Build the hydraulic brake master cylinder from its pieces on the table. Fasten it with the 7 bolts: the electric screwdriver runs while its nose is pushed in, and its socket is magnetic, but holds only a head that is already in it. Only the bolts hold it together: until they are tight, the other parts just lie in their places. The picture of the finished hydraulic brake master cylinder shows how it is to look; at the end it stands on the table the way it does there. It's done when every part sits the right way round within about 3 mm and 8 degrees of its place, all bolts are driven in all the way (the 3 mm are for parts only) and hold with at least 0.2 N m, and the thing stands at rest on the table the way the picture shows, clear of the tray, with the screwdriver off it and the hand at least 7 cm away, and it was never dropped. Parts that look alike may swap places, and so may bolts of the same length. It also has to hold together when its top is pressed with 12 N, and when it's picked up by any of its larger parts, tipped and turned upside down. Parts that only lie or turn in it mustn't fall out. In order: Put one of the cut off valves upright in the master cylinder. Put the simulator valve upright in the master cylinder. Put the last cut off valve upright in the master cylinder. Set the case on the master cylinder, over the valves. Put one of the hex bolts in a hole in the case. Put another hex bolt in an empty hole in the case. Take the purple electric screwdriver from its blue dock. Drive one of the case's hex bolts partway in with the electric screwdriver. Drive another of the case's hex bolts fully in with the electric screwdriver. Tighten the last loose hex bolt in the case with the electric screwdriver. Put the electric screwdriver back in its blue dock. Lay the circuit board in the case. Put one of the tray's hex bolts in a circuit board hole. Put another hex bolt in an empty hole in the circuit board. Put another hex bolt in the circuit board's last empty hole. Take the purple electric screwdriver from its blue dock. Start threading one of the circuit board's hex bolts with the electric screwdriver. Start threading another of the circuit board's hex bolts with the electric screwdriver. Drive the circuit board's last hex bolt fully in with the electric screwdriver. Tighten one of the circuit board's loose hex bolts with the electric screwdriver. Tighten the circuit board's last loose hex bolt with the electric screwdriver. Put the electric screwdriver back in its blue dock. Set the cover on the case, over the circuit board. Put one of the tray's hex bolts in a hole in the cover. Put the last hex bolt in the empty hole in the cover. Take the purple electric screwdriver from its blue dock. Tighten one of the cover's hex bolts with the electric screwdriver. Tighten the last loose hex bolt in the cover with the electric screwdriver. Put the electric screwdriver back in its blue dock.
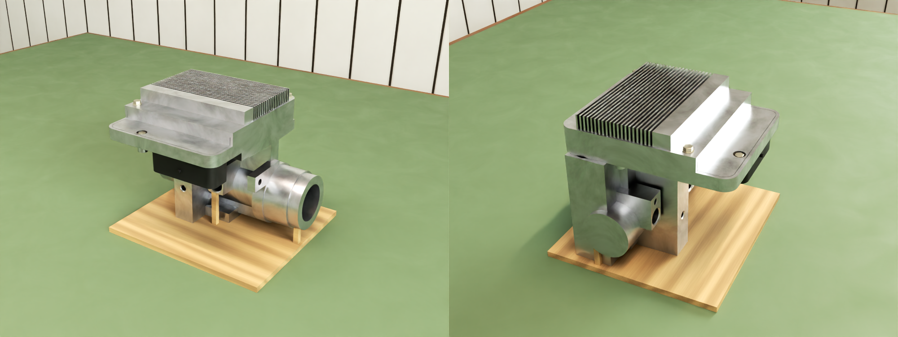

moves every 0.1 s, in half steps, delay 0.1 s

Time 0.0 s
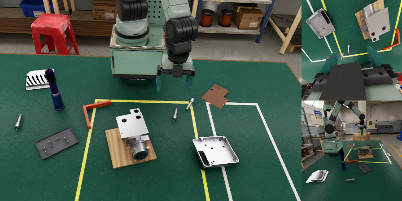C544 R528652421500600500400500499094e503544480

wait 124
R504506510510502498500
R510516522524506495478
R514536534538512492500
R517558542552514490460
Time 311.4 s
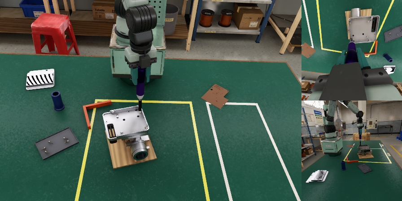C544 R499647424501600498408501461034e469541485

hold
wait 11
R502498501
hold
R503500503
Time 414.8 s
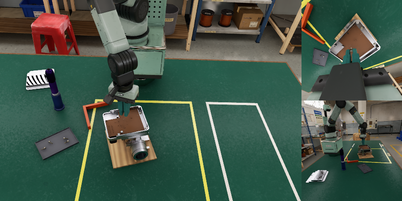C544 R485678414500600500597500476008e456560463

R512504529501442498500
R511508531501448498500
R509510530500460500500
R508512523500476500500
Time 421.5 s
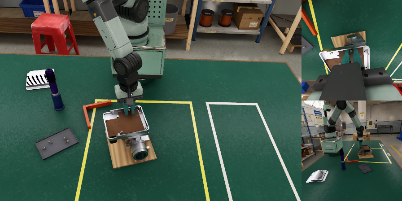C544 R489687424501600500596499529013e454564461

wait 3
R500490500
R500478500
R500472500
R498474499500500500517
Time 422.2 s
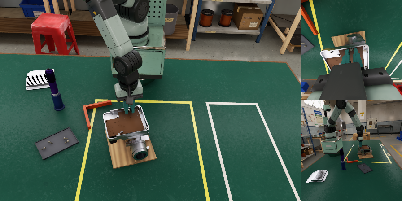C544 R489684424501600500596499529013e453563462

R497478501
R500482500
hold
R500498500
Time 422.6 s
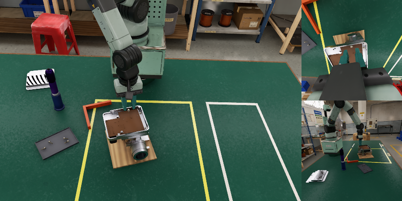C544 R489680424501600500596499529030e453560465

hold
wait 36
R498498499
R487486495498504504500
R470474489497512507500
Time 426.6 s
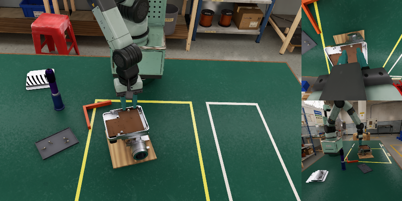C544 R488679424500600500596500529030e453560465

R443476480492526514500
R418486474486540522500
R408494472481548524500
R406498471476548525495
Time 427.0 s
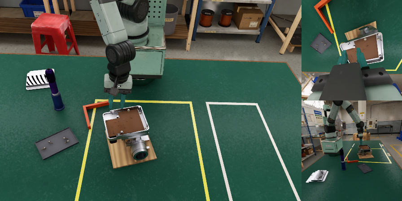C544 R474675419487599494599513506030e456555469

R407504474474548526500
R411510475473548523491
R409516474469548522500e524512475
R408518472466546523500
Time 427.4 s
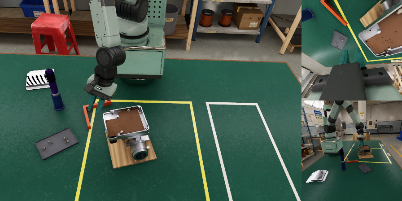C544 R454676413467593484590527467021e463553468

R406520471463546521500
R409522470462542519500e495538461
R406528471460540518500
R403536472458540517500
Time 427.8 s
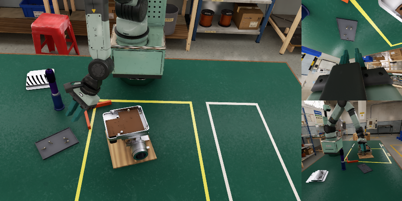C544 R434681407447581475570524432021e465559460

R407544474459534515500
R410550472460530513500e445578461
R418560474466524509500
R431570477475516507500
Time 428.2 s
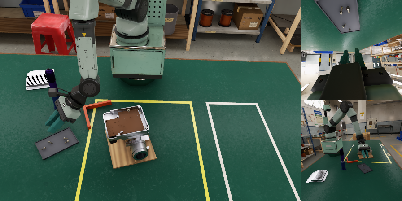C544 R414690401432566468548507413021e456574452

R452574484487508505500
R467574490495502502500
R484560496
R496544498
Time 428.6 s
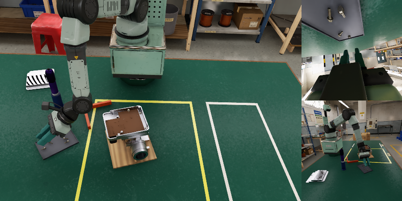C544 R404705398429562467543501410021e448591446

R502532501
R502526501
R502516501
hold
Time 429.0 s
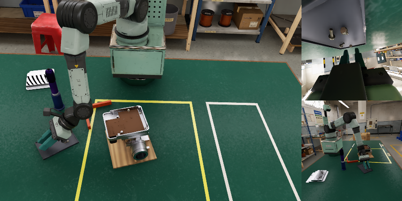C544 R404712398429562466543501410021e447598444

hold
R500500500
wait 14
R500504500
R500508500498502499500
R500510500
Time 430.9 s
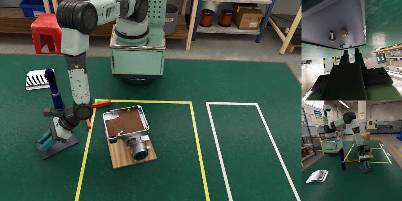C544 R404713398429562466543501410021e447599443

R500510500500502500500
R500510500
R500508500
R500506500
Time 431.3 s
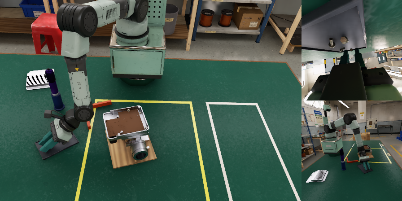C544 R404715398429562467542500409021e447601443

R500500500
hold
hold
hold
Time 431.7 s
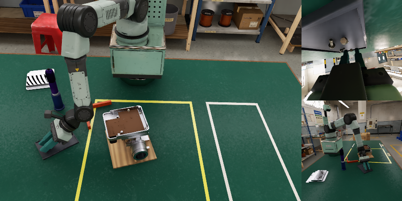C544 R404715398429562467542500409021e447601443

hold
hold
R500500500500500500497
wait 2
R500500500500500500497
hold
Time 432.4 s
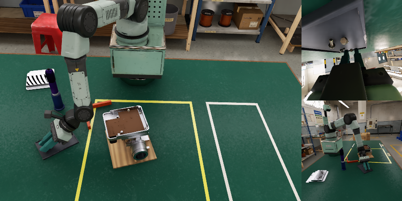C544 R404715398429562467542500409015e447601443

R500500500500500500497
hold
R500500500500500500497
hold
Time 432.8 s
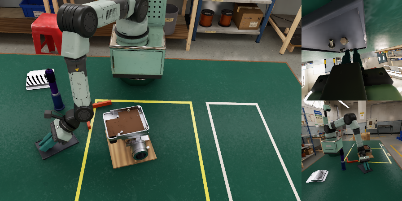C544 R404715398429562467542500409009e447601443

R500500500500500500497
hold
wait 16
R500498500
R502488501
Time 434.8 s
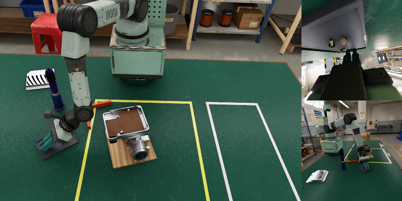C544 R404715398429562467542500409008e447601443

R502476501
R503458499
R507440499499500497500
R523422497496504490500
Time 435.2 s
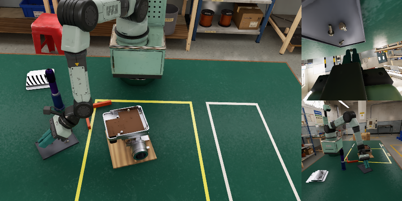C544 R405708398429562467542500409008e448596444

R540416498492510479500
R558420496484514465500
R566434498482520455500
R573444496481524448500
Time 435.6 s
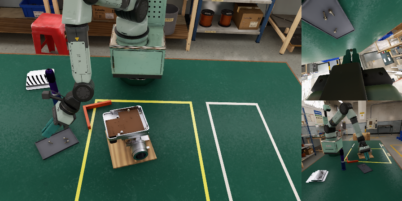C544 R414691398439572466533485407008e451578451

R578458496483526447500e494442550
R578466496486528446500
R578470496488528447500
R579474499489530445500
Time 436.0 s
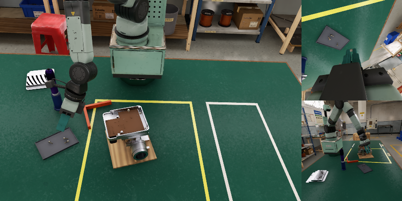C544 R431682397463587466505466406008e450565462

R578478501492530447500
R581478499495532446500
R581478498497532445500e439510535
R580482497501532446500
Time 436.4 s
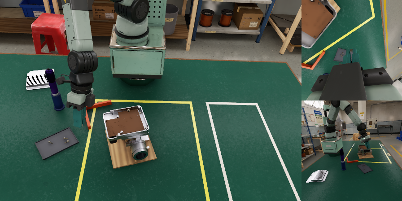C544 R448676397491594466470465411008e446560469

R583484498504532445500
R586488497507530449500
R588496496508528449500
R586508497509524458500
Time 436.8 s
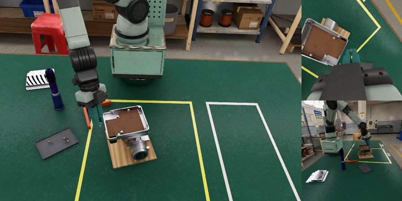C544 R466673396520593468440486421008e435565474

R574518499505516472500
R548524499503508484500
R520526498
R505524498
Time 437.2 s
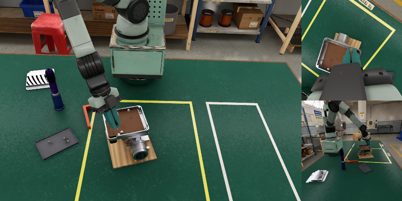C544 R479677396533589469431500428008e432571470

R500520500
hold
R500504500
hold
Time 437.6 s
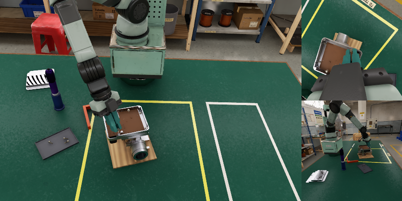C544 R479680396533589469431501427008e432573468

R500500500
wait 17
R500502500
R500506500
R502510501
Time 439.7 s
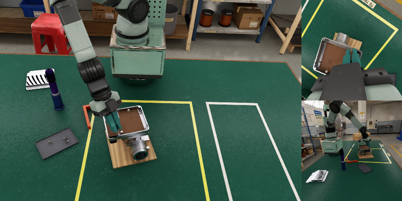C544 R479681396533589469431500427008e433573468

R502510501
R500508500
R500506500
R499504502
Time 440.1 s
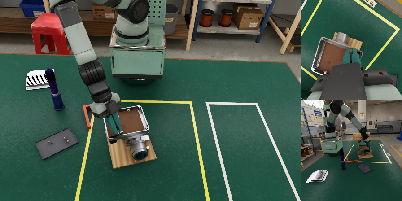C544 R480682396533589469431500427008e433574467

R499504502
R500504500
R500500500
hold
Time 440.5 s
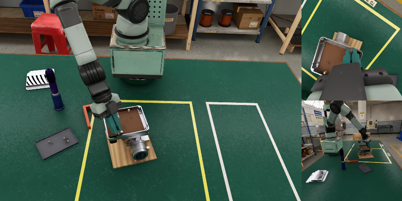C544 R480683396533589469431500427008e433574466

hold
hold
hold
hold
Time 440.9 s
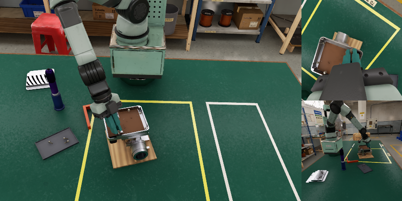C544 R479683396533589469431500427008e433574467

hold
hold
R500500500500500500513
hold
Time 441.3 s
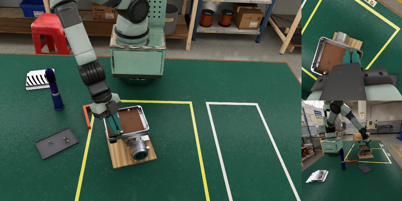C544 R479683396533589469431500427008e433574466

hold
hold
hold
hold
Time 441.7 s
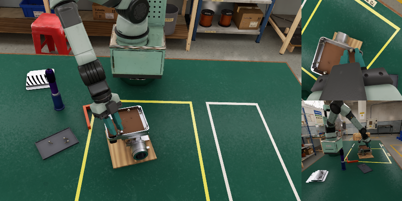C544 R479683396533589469431500427021e433574466

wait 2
R500500500502500501500
R500500500506500507500
R500500500511500511500
R500498500515500515500
R497498501519500521500
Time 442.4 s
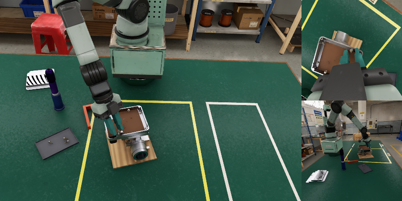C544 R479683396529592473431501427021e436573465

R499498502522500525500
R500496500523500523500
R500494500521500522500
R500496500519500521500
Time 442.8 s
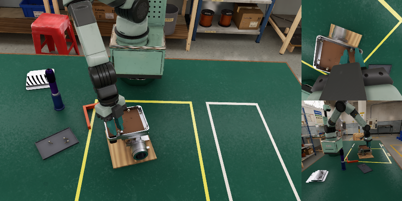C544 R479682396514598488431501428021e447570459

R500498500516500518500
R500498500512500512500
hold
R500500500501500503500
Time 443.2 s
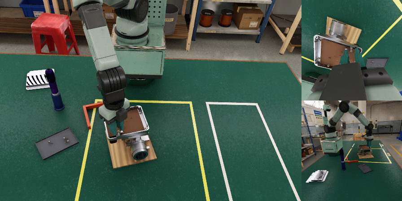C544 R479682396501600500431501428021e455571454

hold
hold
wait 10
R500500500500500500497
hold
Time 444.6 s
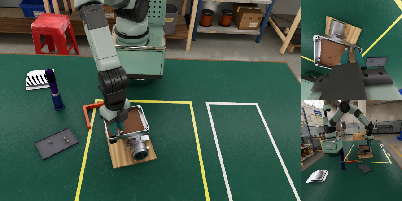C544 R479682396500600500431500428021e455571454

hold
R500500500500500500497
hold
R500500500500500500497
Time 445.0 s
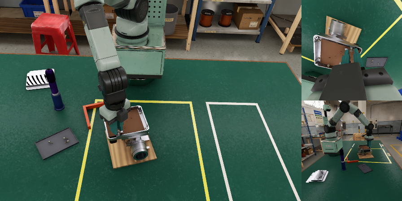C544 R479682396500600500431500428015e455571454

hold
R500500500500500500497
hold
R500500500500500500497
